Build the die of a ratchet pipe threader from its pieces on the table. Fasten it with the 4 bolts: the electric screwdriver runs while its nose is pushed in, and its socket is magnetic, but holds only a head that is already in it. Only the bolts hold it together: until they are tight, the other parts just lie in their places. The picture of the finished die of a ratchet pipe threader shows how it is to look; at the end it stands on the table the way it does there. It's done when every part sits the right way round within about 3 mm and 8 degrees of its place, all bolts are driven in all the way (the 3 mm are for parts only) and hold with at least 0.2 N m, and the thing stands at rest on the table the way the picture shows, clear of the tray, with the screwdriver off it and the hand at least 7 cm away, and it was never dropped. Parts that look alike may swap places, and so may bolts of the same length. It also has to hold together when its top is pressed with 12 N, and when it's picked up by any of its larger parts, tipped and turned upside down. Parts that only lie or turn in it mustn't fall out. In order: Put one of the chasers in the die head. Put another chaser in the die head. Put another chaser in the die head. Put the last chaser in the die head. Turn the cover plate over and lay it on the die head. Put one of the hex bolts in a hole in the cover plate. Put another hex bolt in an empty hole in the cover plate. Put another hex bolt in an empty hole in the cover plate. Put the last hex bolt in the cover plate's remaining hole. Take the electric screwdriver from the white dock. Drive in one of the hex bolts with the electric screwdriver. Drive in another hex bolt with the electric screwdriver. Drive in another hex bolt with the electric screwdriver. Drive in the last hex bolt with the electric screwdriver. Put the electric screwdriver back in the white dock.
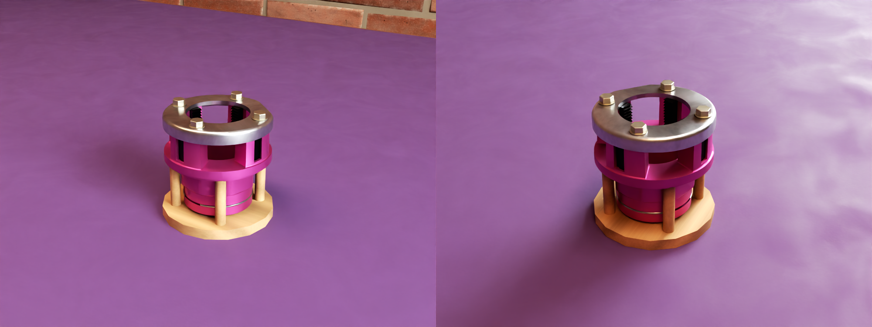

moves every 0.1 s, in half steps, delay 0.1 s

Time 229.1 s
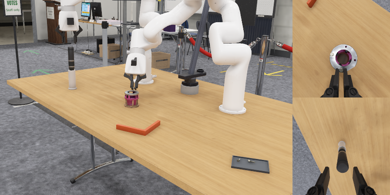C517 R395561701500600499591500542050e491485747 L485606640494587452400498509008e583503666

hold
L498502499
hold
hold
hold
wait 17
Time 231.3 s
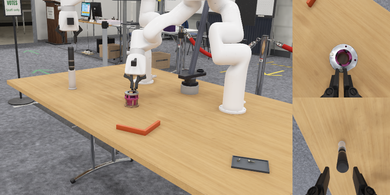C517 R395561701500600499591500542050e491485747 L485606640494587452400498509008e583503666

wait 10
L500500500500500500515
L500500500500500500506
hold
hold
hold
hold
